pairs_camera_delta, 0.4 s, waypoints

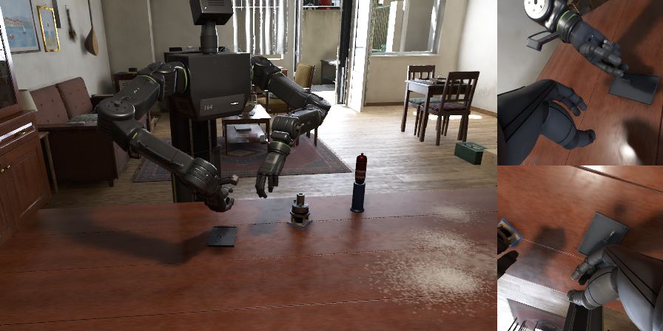R -56 90 1110, 37 -18 91, -10 97 23, 16, tips 12 26 105, 20 53 106, 5 54 106, -8 34 55, -18 33 50. L 53 77 1098, 2 94 33, 54 -29 79, 30, tips 12 -18 104, 20 -61 105, 5 -61 105, -8 -34 55, -18 -33 50. Base. Camera 582, -1 -94 -33

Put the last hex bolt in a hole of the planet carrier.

R: position x=+1 y=+0 z=+0 rotation rx=+0.0 ry=-0.1 rz=+0.2 grip=+1 thumb thumb_x=+0 thumb_y=+0 thumb_z=+0 index index_x=+0 index_y=+0 index_z=+0 middle middle_x=+0 middle_y=+0 middle_z=+0 ring ring_x=+0 ring_y=+0 ring_z=+0 little little_x=+0 little_y=+0 little_z=+0 | L: position x=+1 y=+0 z=+0 rotation rx=+0.0 ry=-0.1 rz=+0.1 grip=+1 thumb thumb_x=+0 thumb_y=+0 thumb_z=+0 index index_x=+0 index_y=+0 index_z=+0 middle middle_x=+0 middle_y=+1 middle_z=-1 ring ring_x=+0 ring_y=+0 ring_z=+0 little little_x=+0 little_y=+0 little_z=+0 | base forward=-47 left=-41 turn_left=-3.2
